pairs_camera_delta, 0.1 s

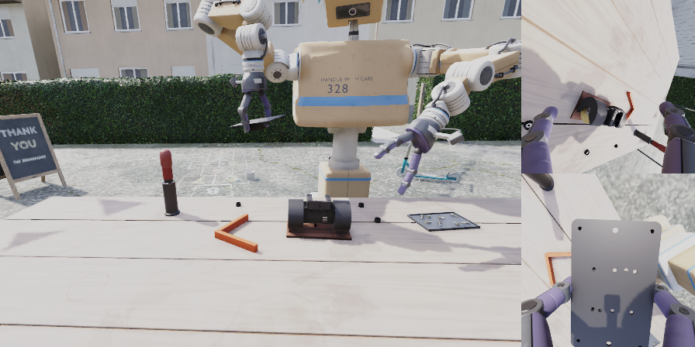R -11 -146 822, 6 95 32, 62 -28 74, 77, tips 0 -46 146, 0 47 147. L 309 -2 647, -64 77 -7, -62 -57 -54, 126, tips 0 75 146, 0 -74 147. Base. Camera 366, -2 -96 -28

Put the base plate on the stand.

R: position x=+23 y=+5 z=-4 rotation rx=+1.3 ry=+12.6 rz=+3.1 grip=-15 thumb thumb_x=+0 thumb_y=+9 thumb_z=-1 index index_x=+0 index_y=-13 index_z=+0 | L: position x=+0 y=+0 z=+0
